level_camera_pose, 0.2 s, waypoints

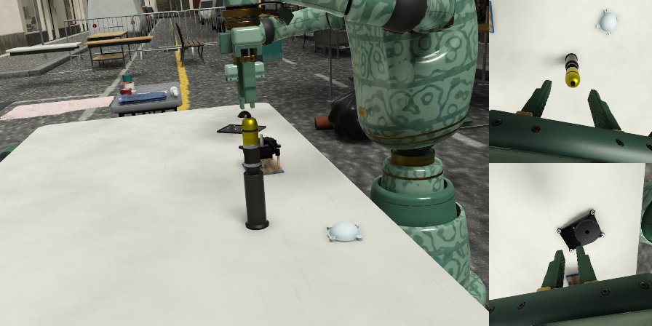R -15 292 1479, 0 100 -1, 99 0 17, 20. L -7 162 924, 0 100 0, 14 0 -99, 59. Base. Camera 428, -2 31 95, 100 8 0
R496573620500600499599500517020 L498541481500600500514500401059 B500500500

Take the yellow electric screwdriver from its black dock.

L498540481
